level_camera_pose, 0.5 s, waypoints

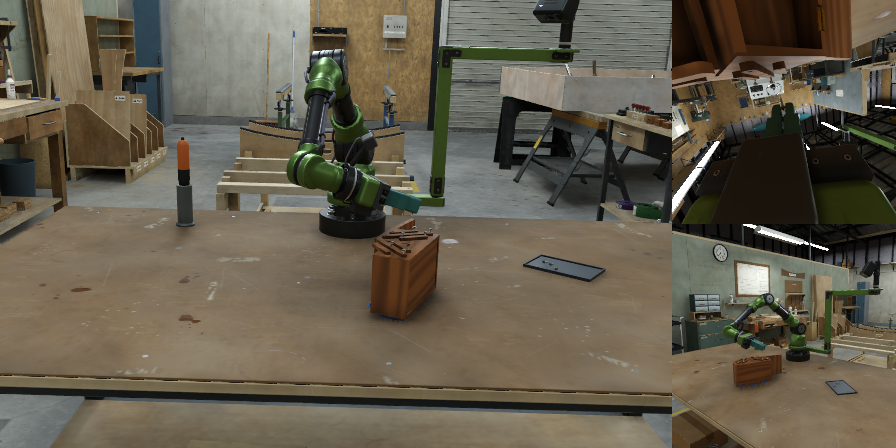R 151 298 1255, 90 33 27, -29 0 96, 6. Camera 473, 1 26 97, 100 -3 0
R538574564590533527471500596006

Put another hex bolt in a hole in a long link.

R527577564598508479521499598000
